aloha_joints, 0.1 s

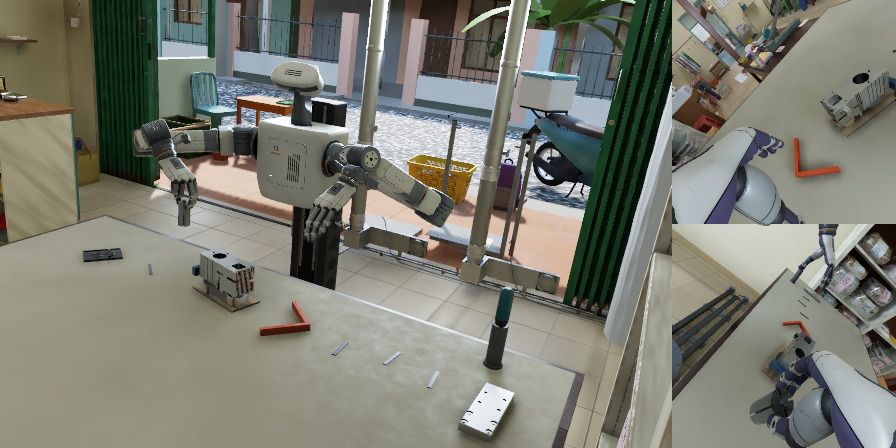R joints 84 47 -68 103 108 -76 -29, 498 -113 207, -1 0 -100, 8 100 0, 28, tips 16 25 124, 23 69 125, 5 68 125, -10 43 56, -22 42 51. L joints 40 75 -12 116 82 -85 14, 479 370 233, 0 0 -100, -95 30 0, 96, tips 15 12 123, 21 -106 124, 4 -106 125, -13 -107 122, -28 -104 102. Torso joints 582. Base. Camera 1747 1083 778, -83 -45 -34, -50 86 9
[0.695, 1.305, -0.208, 2.032, 1.435, -1.485, 0.243, 1.00, 0.015, 0.012, 0.123, 0.021, -0.106, 0.124, 0.004, -0.106, 0.125, -0.013, -0.107, 0.122, -0.028, -0.104, 0.102, 1.464, 0.812, -1.187, 1.800, 1.882, -1.318, -0.504, 0.30, 0.016, 0.025, 0.124, 0.023, 0.069, 0.125, 0.005, 0.068, 0.125, -0.010, 0.043, 0.056, -0.022, 0.042, 0.051, 0.582, 0.000, 0.000, 0.000]

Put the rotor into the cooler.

[0.692, 1.307, -0.206, 2.033, 1.437, -1.483, 0.243, 1.00, 0.015, 0.012, 0.123, 0.021, -0.106, 0.124, 0.004, -0.106, 0.125, -0.013, -0.107, 0.122, -0.028, -0.104, 0.102, 1.486, 0.755, -1.216, 1.816, 1.768, -1.236, -0.271, 0.14, 0.019, 0.060, 0.110, 0.021, 0.049, 0.119, 0.005, 0.050, 0.118, -0.010, 0.042, 0.056, -0.021, 0.042, 0.051, 0.583, 0.000, 0.000, 0.000]
